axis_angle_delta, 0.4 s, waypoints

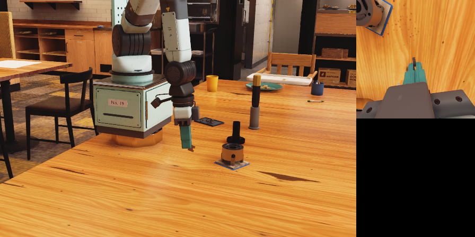R 287 -216 91, 10 3 -99, 24 -97 0, 4. Camera 705 -1314 498, -36 89 -27, 92 38 1

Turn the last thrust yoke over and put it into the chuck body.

position: 4.9 2.8 3.5; rotation: -0.26 0.96 0.07 24.8; gripper: 0.0
